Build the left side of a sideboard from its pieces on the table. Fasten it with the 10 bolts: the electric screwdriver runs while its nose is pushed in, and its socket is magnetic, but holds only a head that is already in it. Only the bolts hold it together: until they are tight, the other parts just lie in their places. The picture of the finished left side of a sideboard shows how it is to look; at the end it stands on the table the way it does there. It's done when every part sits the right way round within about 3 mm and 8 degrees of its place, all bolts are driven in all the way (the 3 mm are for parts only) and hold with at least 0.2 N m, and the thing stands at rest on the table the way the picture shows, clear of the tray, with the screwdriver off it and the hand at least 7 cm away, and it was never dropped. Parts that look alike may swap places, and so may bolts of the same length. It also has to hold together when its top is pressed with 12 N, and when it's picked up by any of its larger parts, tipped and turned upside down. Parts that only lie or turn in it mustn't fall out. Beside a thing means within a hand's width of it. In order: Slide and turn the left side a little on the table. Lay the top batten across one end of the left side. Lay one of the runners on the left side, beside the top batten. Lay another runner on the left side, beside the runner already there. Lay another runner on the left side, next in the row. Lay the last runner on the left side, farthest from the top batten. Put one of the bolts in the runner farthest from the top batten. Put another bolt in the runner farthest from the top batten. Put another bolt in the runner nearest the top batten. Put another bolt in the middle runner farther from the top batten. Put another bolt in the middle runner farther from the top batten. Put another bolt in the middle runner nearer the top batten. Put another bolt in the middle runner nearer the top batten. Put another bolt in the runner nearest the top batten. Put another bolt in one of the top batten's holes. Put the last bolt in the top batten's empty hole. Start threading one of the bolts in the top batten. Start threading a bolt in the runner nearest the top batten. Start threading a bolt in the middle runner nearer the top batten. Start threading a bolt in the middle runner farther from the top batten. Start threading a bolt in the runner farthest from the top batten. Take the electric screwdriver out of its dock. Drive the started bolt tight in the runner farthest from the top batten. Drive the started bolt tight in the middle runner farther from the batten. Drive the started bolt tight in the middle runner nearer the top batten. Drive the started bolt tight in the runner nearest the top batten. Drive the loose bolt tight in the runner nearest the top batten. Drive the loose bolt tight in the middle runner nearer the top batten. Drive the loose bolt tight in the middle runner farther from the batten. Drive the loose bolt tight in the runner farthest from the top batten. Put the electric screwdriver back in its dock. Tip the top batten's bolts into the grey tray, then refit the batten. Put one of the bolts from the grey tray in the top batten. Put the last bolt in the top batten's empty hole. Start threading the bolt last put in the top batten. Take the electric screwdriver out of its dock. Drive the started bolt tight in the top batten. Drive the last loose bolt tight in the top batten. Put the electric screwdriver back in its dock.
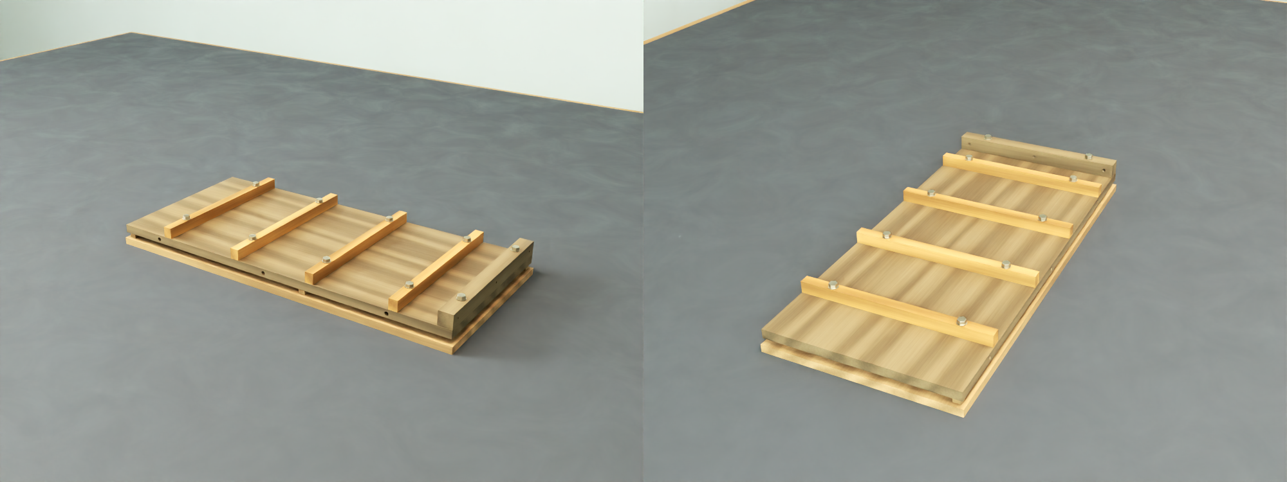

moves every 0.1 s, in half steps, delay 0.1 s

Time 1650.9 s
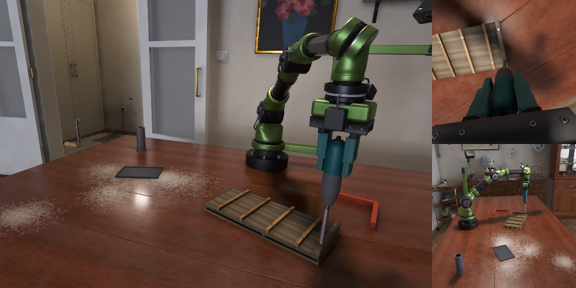C516 R556548364503600504576500435034e554494440

hold
hold
hold
hold
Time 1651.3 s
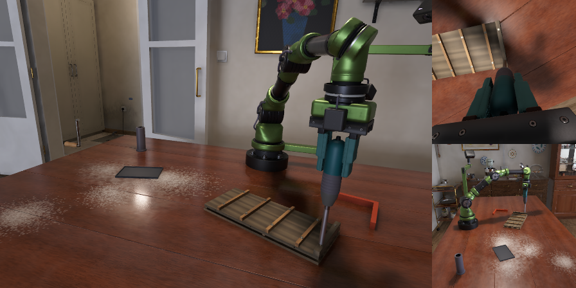C516 R556548364503600504576500435034e554494440

hold
hold
hold
hold
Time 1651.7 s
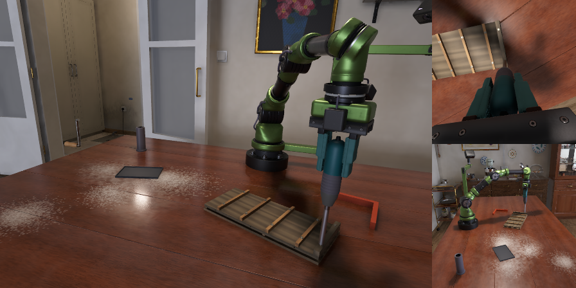C516 R556548364503600504576500435034e554494440

R500510500
hold
hold
hold
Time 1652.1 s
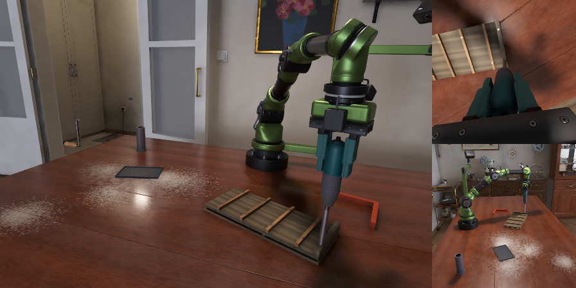C516 R556548364503600504576500435034e554494440

hold
hold
hold
R498510498
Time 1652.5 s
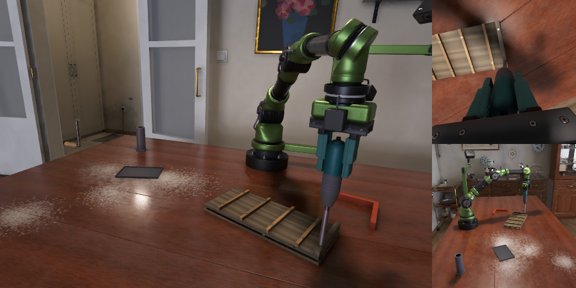C516 R556548364503600504576500435034e554494440

hold
hold
hold
hold
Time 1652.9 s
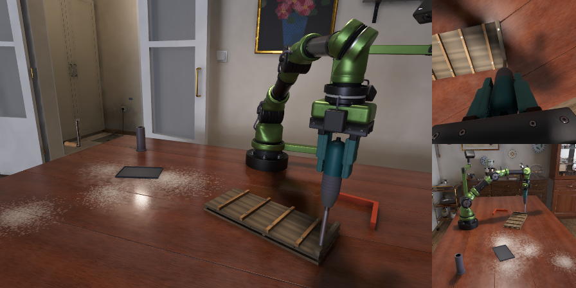C516 R556548364503600504576500435034e554495440

R498510500
hold
hold
hold
